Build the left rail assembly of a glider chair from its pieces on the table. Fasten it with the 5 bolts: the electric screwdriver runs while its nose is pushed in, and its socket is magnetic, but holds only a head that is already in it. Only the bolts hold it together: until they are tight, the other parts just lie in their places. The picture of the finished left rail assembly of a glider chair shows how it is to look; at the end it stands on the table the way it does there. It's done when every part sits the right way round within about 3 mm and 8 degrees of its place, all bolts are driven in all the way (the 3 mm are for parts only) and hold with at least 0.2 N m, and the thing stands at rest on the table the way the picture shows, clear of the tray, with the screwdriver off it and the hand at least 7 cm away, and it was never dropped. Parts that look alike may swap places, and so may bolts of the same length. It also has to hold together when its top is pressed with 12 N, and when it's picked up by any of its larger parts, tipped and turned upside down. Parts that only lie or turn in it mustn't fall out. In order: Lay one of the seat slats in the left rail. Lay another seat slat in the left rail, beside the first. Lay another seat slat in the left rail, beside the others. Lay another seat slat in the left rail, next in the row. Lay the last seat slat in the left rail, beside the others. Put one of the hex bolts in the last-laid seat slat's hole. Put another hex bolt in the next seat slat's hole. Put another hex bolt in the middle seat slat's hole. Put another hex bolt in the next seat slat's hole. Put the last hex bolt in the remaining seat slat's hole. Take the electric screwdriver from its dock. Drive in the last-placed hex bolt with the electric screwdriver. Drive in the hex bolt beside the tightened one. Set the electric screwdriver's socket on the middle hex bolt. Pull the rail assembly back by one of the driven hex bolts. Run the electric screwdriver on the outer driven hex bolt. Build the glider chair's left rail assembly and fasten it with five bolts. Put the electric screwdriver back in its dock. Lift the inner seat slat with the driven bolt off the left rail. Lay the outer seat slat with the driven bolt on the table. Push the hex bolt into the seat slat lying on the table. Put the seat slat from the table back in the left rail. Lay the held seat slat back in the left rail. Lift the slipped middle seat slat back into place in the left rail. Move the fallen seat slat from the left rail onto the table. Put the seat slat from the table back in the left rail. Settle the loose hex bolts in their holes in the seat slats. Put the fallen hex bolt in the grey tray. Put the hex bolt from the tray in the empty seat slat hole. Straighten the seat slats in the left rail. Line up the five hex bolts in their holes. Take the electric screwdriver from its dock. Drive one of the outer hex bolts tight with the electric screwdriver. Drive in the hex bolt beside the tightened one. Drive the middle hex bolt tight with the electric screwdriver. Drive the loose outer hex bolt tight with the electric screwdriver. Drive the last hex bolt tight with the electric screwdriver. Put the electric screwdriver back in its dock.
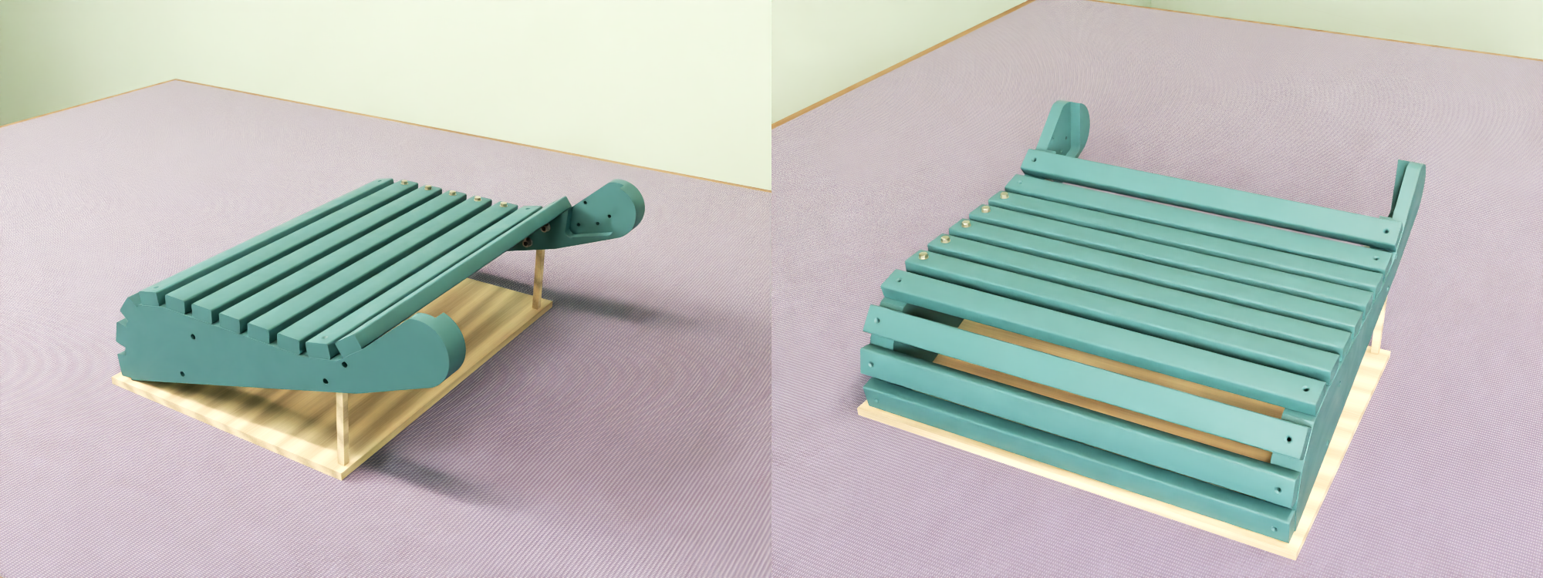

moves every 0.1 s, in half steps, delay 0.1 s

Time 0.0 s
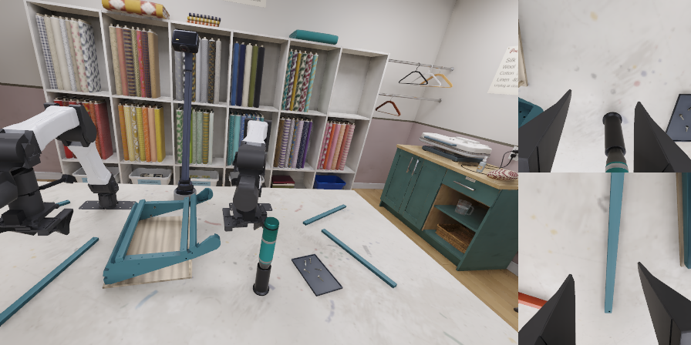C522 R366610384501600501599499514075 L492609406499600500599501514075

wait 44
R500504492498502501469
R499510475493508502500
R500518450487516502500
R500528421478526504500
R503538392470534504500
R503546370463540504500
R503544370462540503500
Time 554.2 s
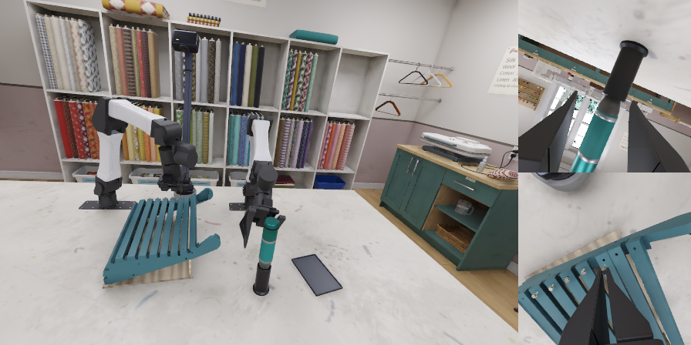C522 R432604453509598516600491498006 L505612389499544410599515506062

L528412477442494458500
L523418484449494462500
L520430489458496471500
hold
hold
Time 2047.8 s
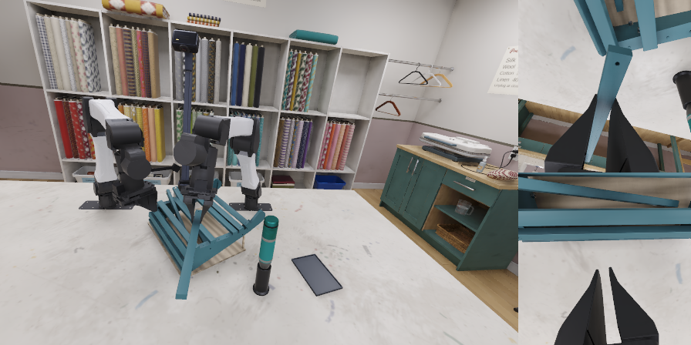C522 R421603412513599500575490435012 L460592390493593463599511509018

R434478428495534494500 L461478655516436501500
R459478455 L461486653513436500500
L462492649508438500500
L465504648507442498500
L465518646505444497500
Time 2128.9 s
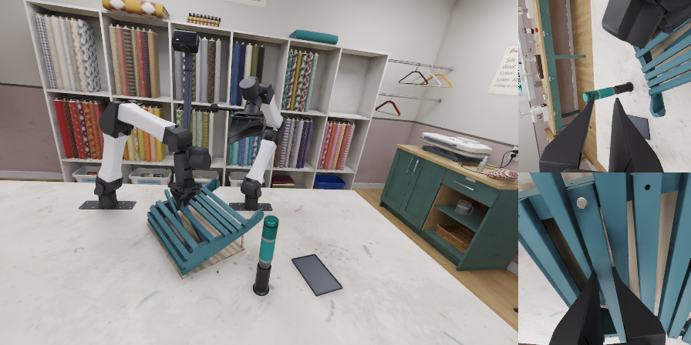C522 R437614440514598486576499565019 L475548440486560421518580557024

R502500501
R502496499
R501490498499500496500
R500474500497500491500
R502458501496500486500
R502444501493500481500
R499434502492500477500
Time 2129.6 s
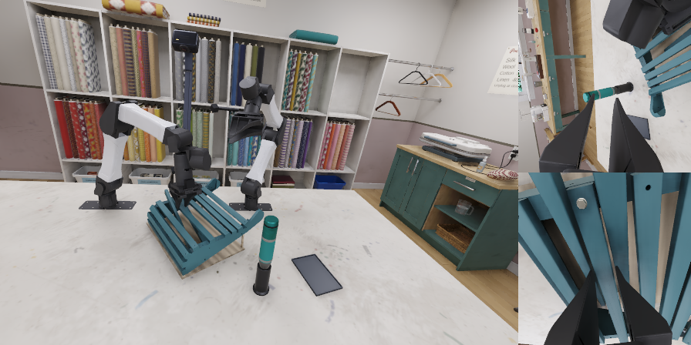C522 R437614440514598486576499565026 L475548440486560421518580557024

R499430502492500477500
R498436501494500479500
hold
R499470502497500491500
hold
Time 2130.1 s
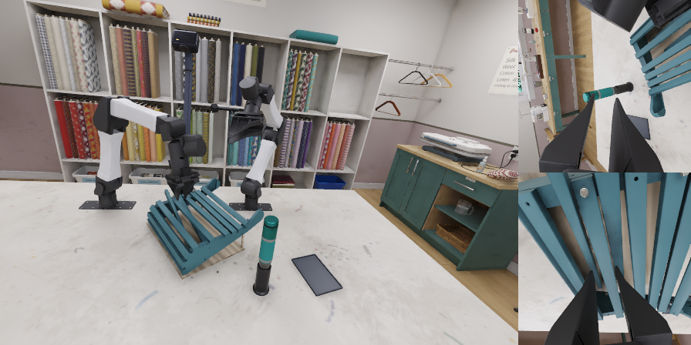C522 R437605440523596482576493565026 L475548440486560421518580557024

hold
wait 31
R503492509501500498474
R507504525505500504500
R513514550509500511500
R515520584514500517500
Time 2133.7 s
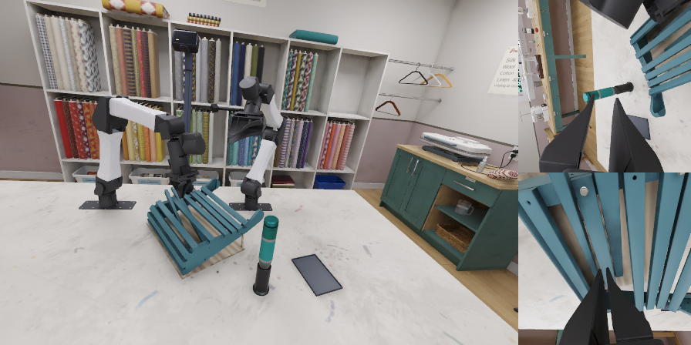C522 R437604440524595482576493565000 L475548440486560421518580557024

R517526599517500522500
R513526598515502521500
R505518576513504519500
R500508550
R498502527506506508500
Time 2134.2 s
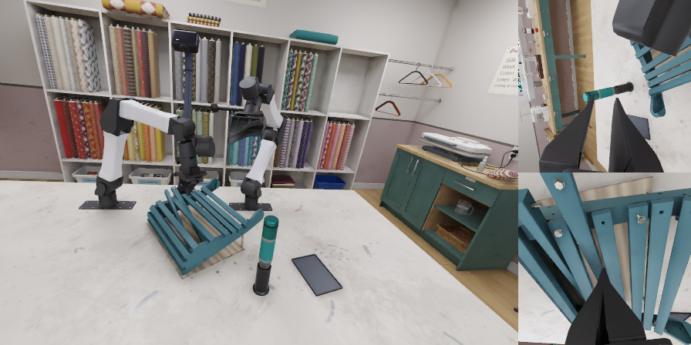C522 R439607453517598488574495567000 L475548440486560421518580557024

hold
hold
hold
hold
hold
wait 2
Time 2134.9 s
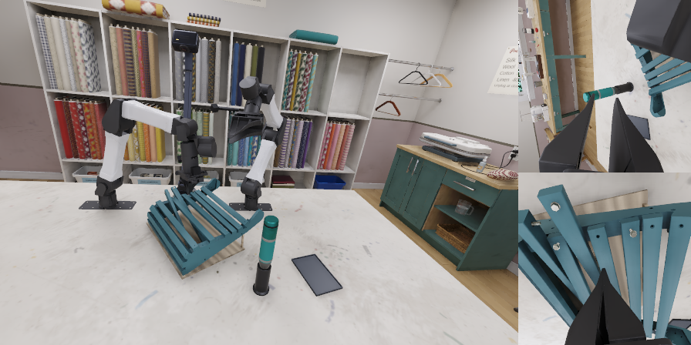C522 R439607456514598489576496565000 L475548440486560421518580557024

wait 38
R503508505
R503520503
R501530502501500504500
R502538501499502504500
R502544501
R502548501
R507542504
R512536510502500501500
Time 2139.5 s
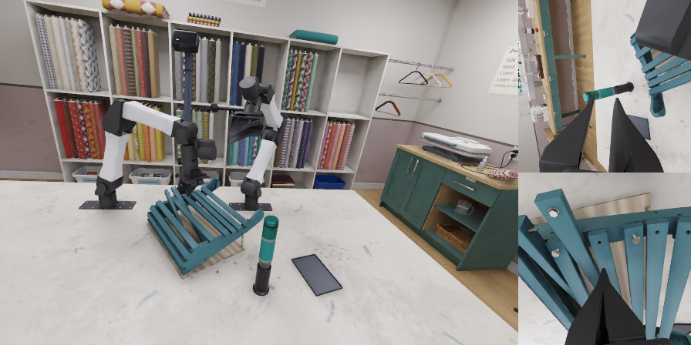C522 R438611456513599489576497565000 L475548440486560421518580557024

R517528513505500497500
R525518516506500495500
R527512516
R526510518505500497500
R525510520502500499500
R526510518
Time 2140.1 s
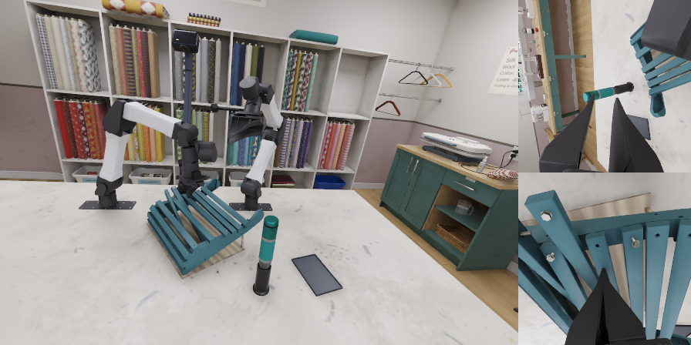C522 R439612456514598489576496565000 L475548440486560421518580557024

R524510518
R523510515
R521512513499502502500
R521512513
R521512513
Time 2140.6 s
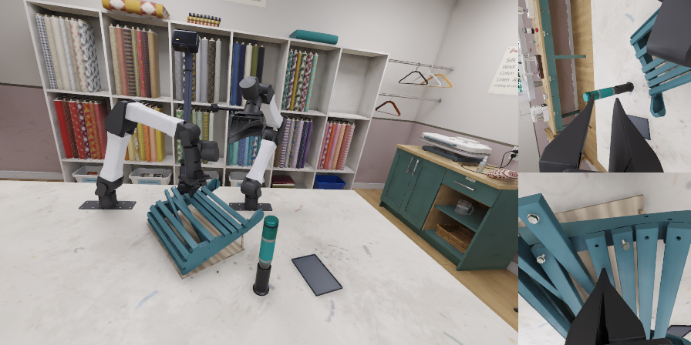C522 R441612458514598490576496565000 L475548440486560421518580557024

R518510509
R510498501498502499500
R505476491495502494500
R502456486493500490500
R500442485492500483500
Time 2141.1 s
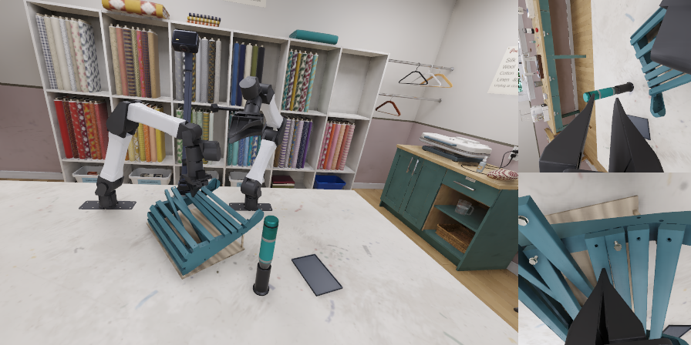C522 R442612459514598489576496565000 L475548440486560421518580557024

R498430487494500479500
R497424489492500477500
R496430493494500479500
R498448493
hold
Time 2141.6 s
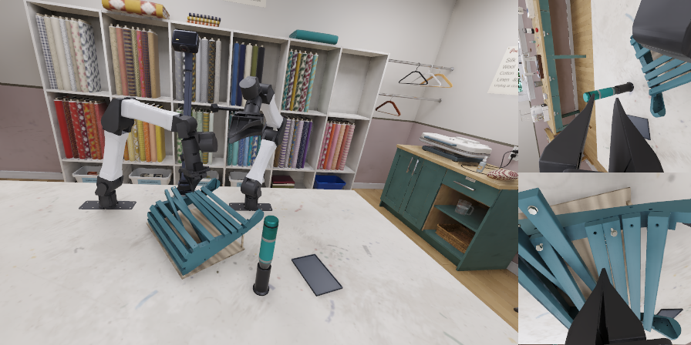C522 R442605458523597487576491565000 L475548440486560421518580557024

hold
hold
hold
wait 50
R497482495497500497526
R482486499500500500500
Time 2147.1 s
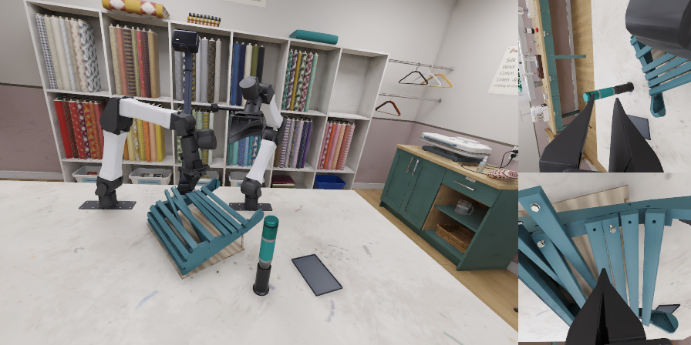C522 R442603458524596487575490565000 L475548440486559421518580557024

R461492505505498504500
R431492515509498505500
R401492523512498508500
R385496529516498511500
R389500530515498513500
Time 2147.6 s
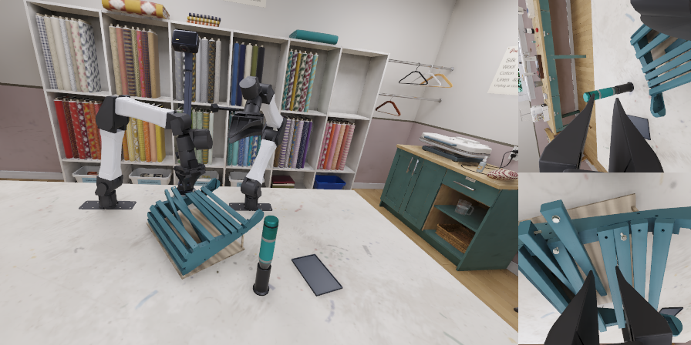C522 R436603459522597489576490565026 L475548440486559421518580557024

R411514526516498517500
R438532519514498523500
R461540513512498524500
R477536508
R486532506506498516500
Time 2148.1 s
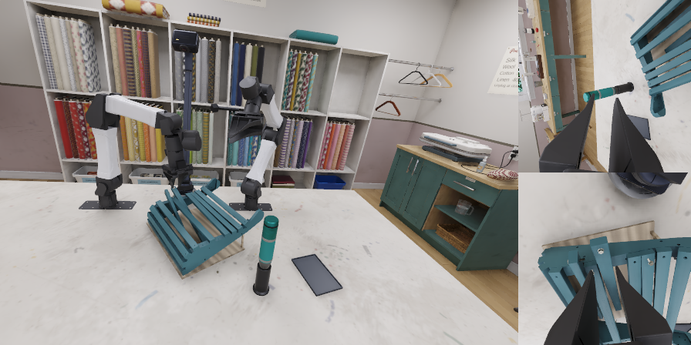C522 R424605462515599495576492564026 L475548440486559421518580557024

R486526504
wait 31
R493512504
R498508506505500504500
R502508507
hold
R502508507
hold
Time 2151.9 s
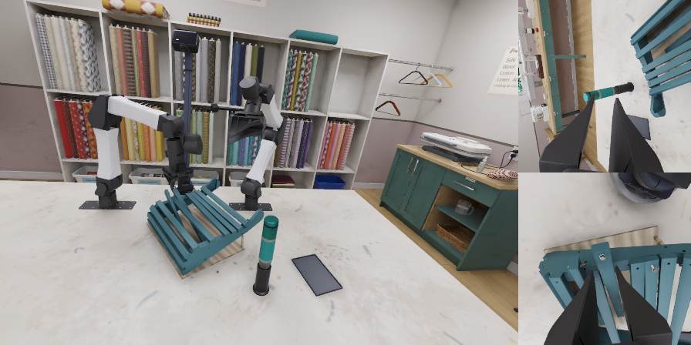C522 R424607463512599496576493564026 L475548440486559421518580557024

R503506505504500501500
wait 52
R501510502503500503500
R502514501500500506500
R502518501
R502522501502500509500
R502524501501500511500
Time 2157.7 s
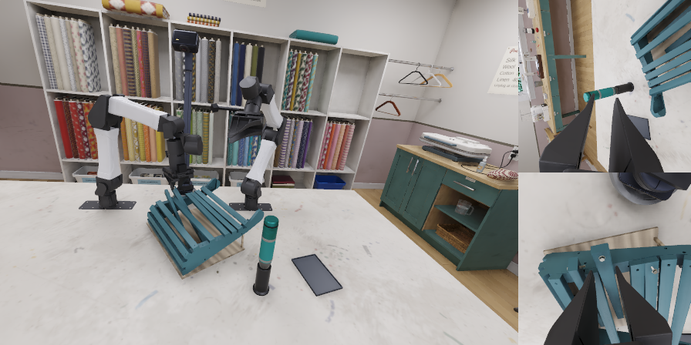C522 R424608463511599497576494565026 L475548440486559421518580557024

R502524501
R502524501502500509500
R502522501502500509500
hold
R502516501
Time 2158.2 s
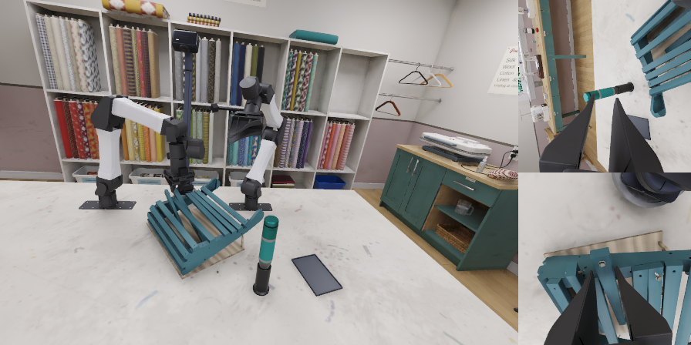C522 R424610463507600497576496565026 L475548440486559421518580557024

hold
hold
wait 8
R502508501501502502474
R502504501
R502500501500500500500
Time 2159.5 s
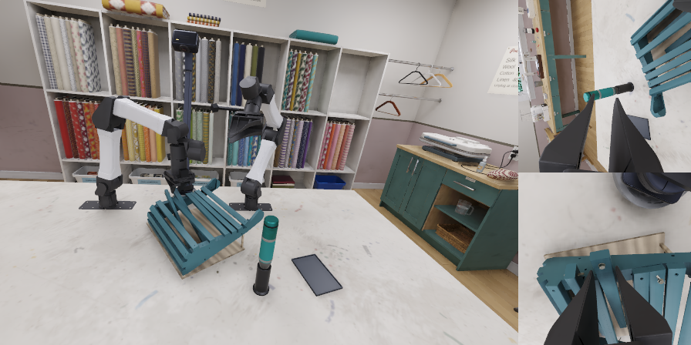C522 R424611463506600497576497565024 L475548440486559421518580557024

R502498501
hold
hold
hold
hold
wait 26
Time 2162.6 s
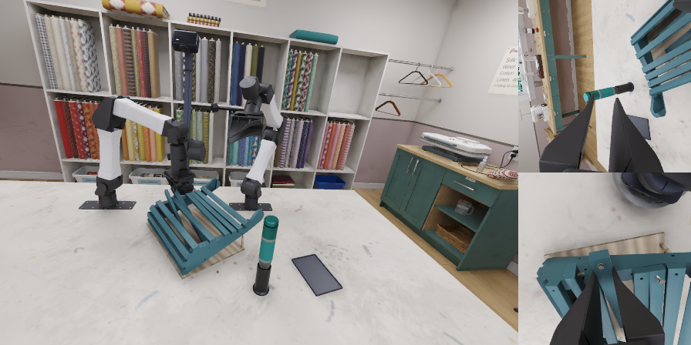C522 R424611463506600497576497565018 L475548440486559421518580557024

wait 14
R502498501
R506494502
R508492502
R509488505
R511486505
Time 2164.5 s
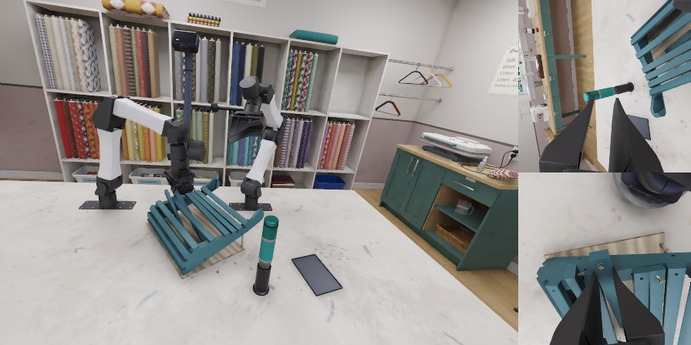C522 R424611463506600497576497565018 L475548440486559421518580557024

R512484508
R514486508
R512488510
hold
R510492507
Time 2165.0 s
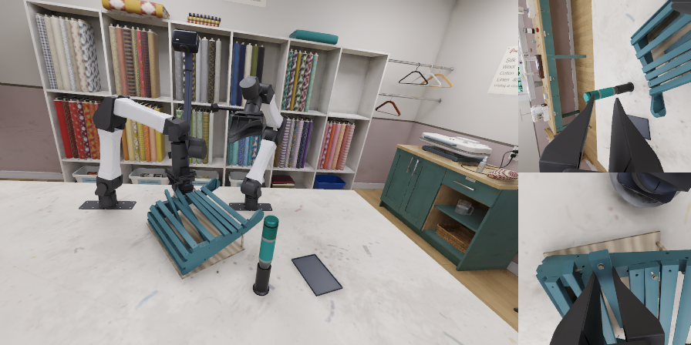C522 R425609464506600497576497565018 L475548440486559421518580557024

R509494505498502499500
hold
hold
R508496502
hold
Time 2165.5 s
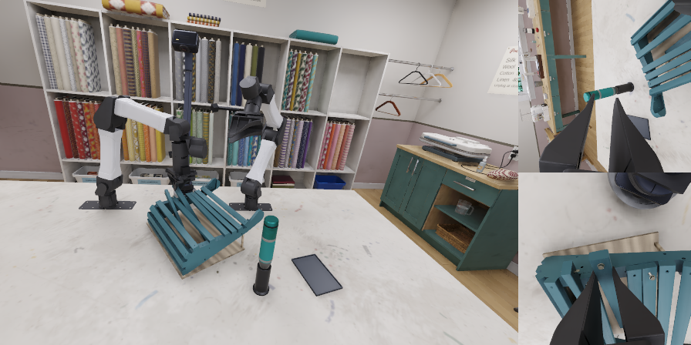C522 R425609464506600497576497565018 L475548440486559421518580557024

hold
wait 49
R504496499493502494500
R503496497491502489500
R503494497486502485500
R504492495482502482500
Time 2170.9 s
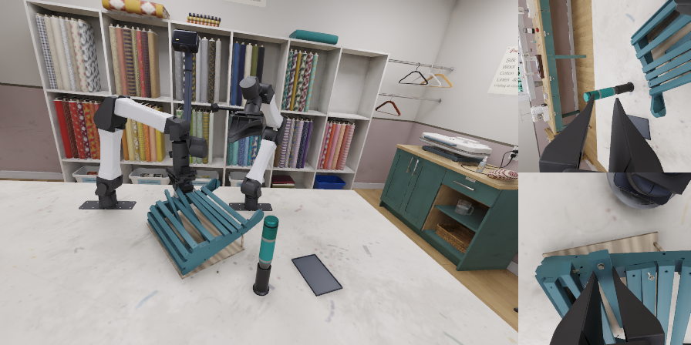C522 R426609464506600497576497565018 L475547440486559421518580557024

R504490495481502480500
R508486494480504477500
R510488493480504477500
R510490493478504477500
R510492493478504477500
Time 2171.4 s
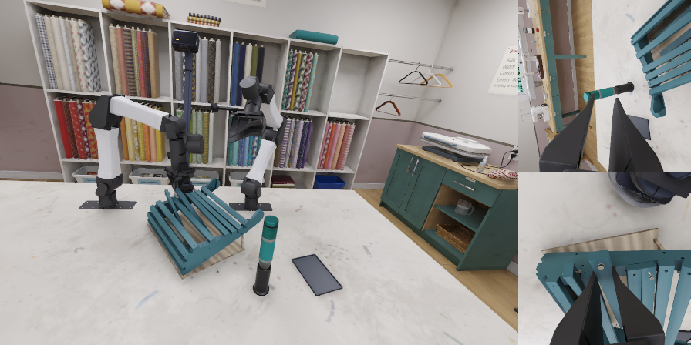C522 R425608465513599490576497565018 L475547440486559421518580557024

R512492493478504477500
R513490491478504477500
R514490489478504477500
R514490489478506477500
R515494486479506479500
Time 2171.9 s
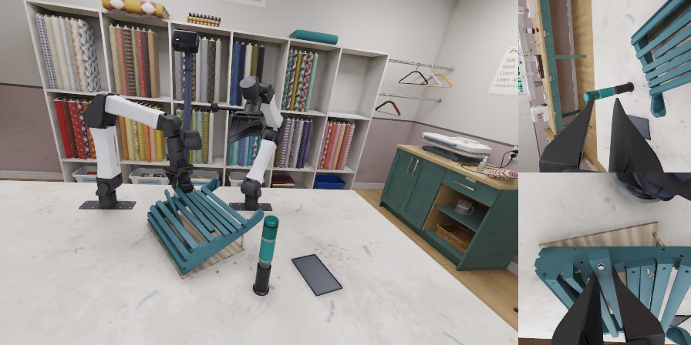C522 R425608465520596481576497565018 L475547440486559421518580557024

R517502478481504486500
R527506471484504489500
R543500469491504489500
R551496467496502486500
R556496466
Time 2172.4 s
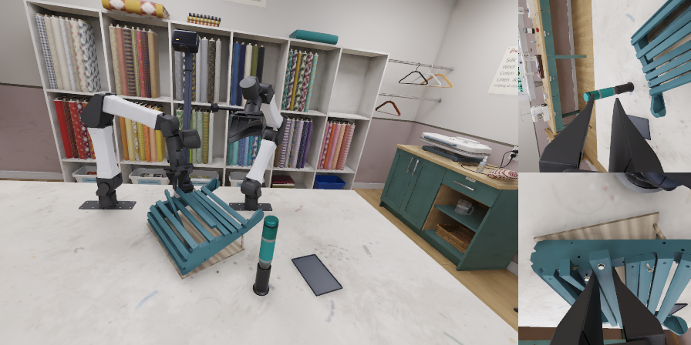C522 R426608463525594475577497564018 L475547440486559421518580557024

R559496461
R561494462499500489500
R558494465499500489500
R552496472
R544496478
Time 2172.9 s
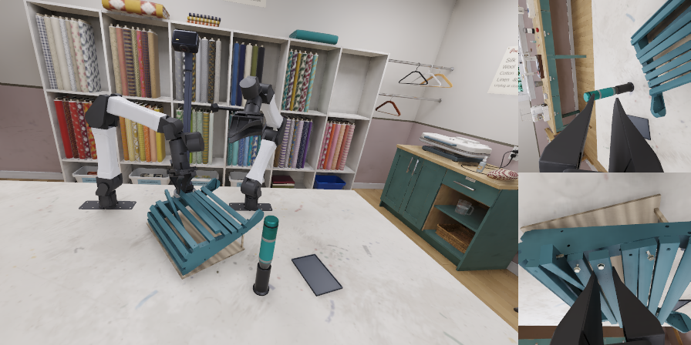C522 R432610458525593474578497563018 L475547440486559421518580557024

R536494484
hold
hold
hold
hold
hold
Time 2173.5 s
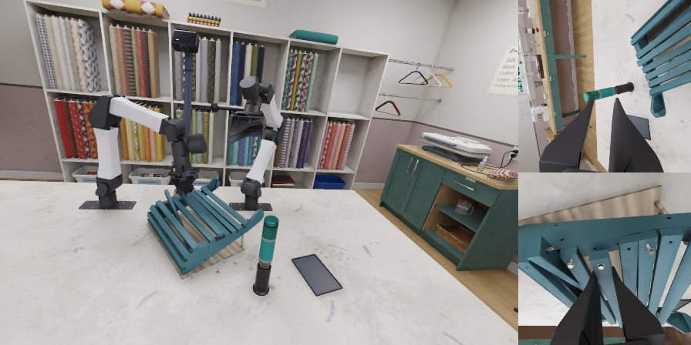C522 R434610456525593474578497563018 L475547440486559421518580557024

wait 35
R519496493497500495500
R509504492496502501500
R505508491495502503500
hold
hold
hold
hold
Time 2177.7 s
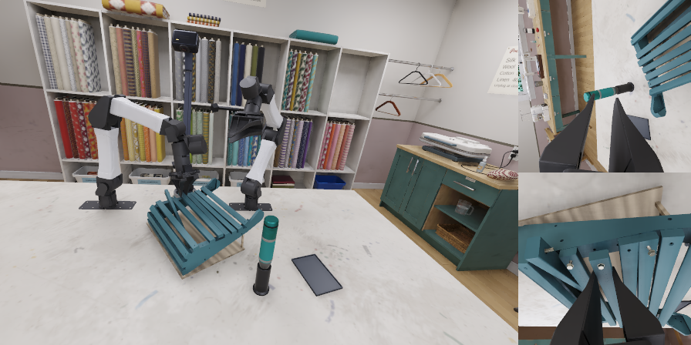C522 R434611456524593474578498563018 L475547440486559421518580557024

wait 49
R505502491496502501509
R506498493496502499500
R505494497499500498500
R504494499
R502498499501500498509
R502506499499500502500
R501516498501500504500
R501522498500500506500
R501528498500500508500
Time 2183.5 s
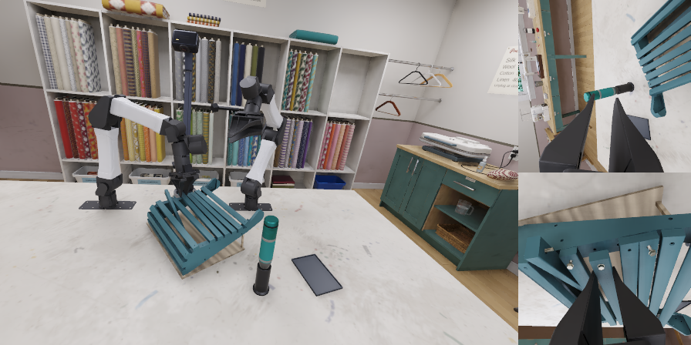C522 R434611456524593473578498563019 L475547440486559421518580557024

R501532498501500511500
R501532498501500511500
R501528498
hold
hold
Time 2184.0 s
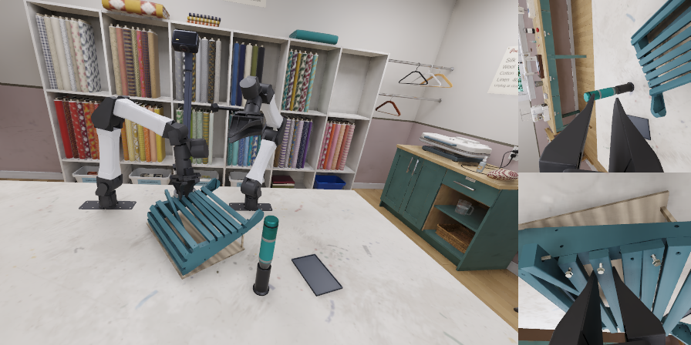C522 R434614456521594474578500563019 L475547440486559421518580557024

hold
hold
hold
hold
hold
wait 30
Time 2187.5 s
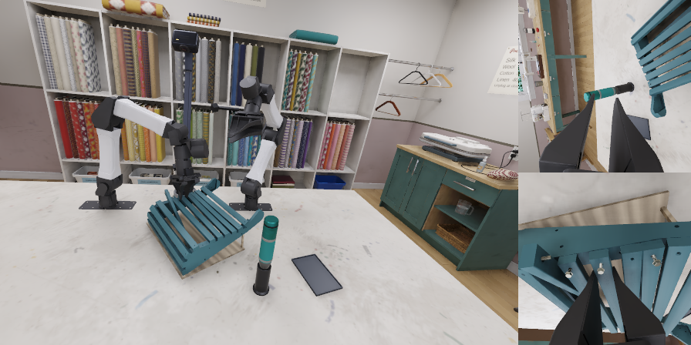C522 R434614456521594474578500563019 L475547440486559421518580557024

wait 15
R502510501501502502500
R503502503502504499500
R505498506506506495500
R506498508
R506498508506508495500
hold
hold
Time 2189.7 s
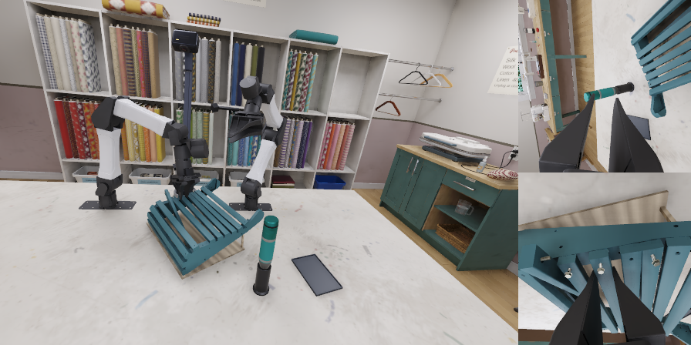C522 R434614456521594474578500562019 L475547440486559421518580557024

hold
hold
hold
hold
hold
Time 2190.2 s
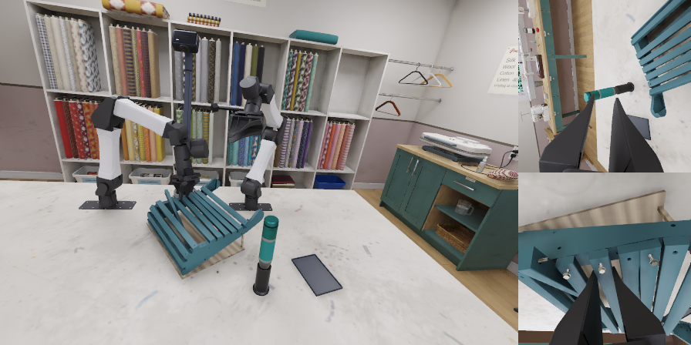C522 R434614456521594475579499561019 L475547440486559421518580557024

hold
hold
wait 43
R503498503502502499514
R501498502501502498505
R506498502
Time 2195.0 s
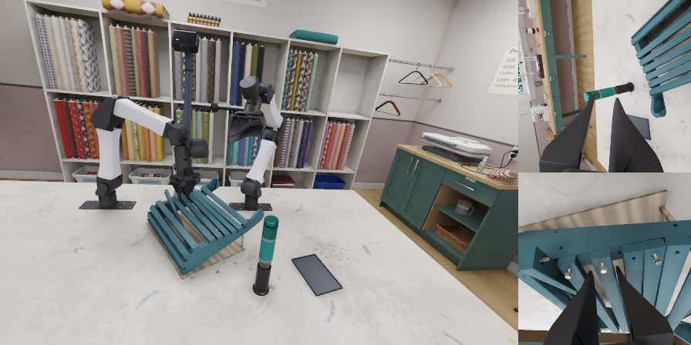C522 R434614456521594474579500561030 L475547440486559421518580557024

R506498502501500498497
hold
R504484501500500492500
R504468501500500485509
R504452501499500481500
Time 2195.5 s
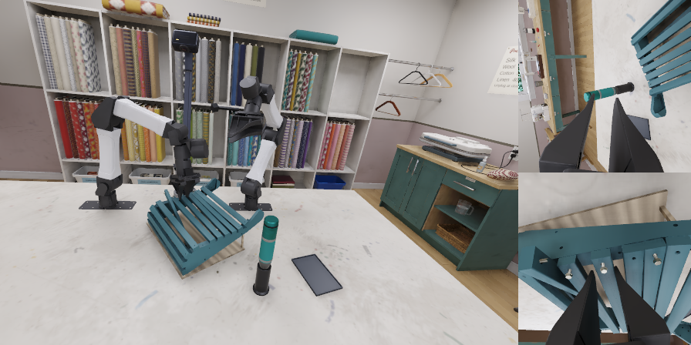C522 R434614456521594474579500561029 L475547440486559421518580557024

R504440501499500477497
R501430502498500472500
R499428502498500472500
R499444502498500479500
R499464502
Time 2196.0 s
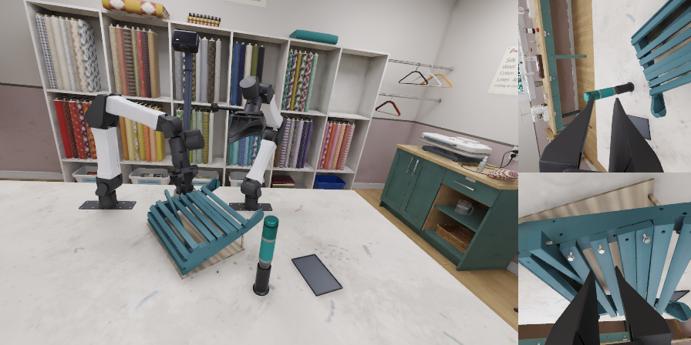C522 R434606456530591473579492561025 L475547440486559421518580557024

R500480500500500492500
R502488501
R502490501500500494503
hold
R501490502499500496497
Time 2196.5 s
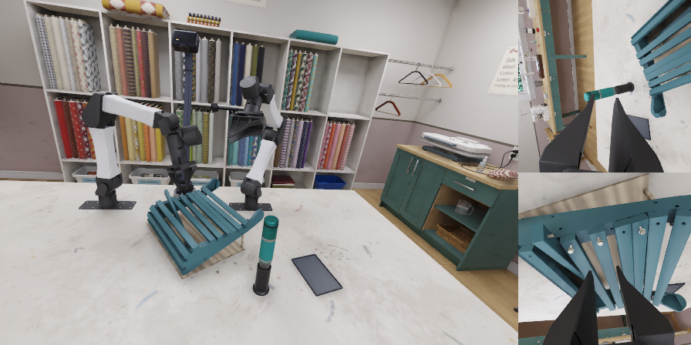C522 R434604456533591473578490561028 L475547440486559421518580557024

hold
hold
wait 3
R502490501499500496503
hold
R502490501499500496497
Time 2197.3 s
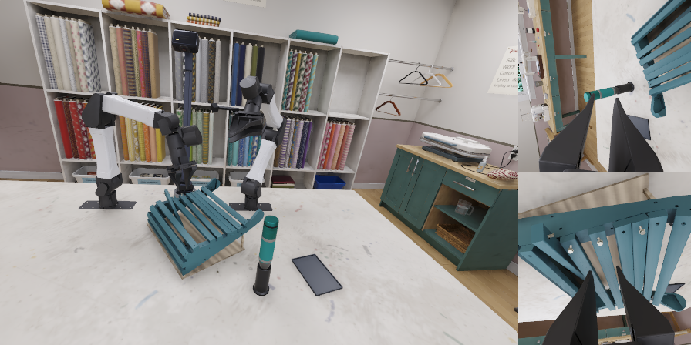C522 R434604456533591473578490561028 L475547440486559421518580557024

hold
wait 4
R502490501499500496503
hold
hold
R502490501499500496497
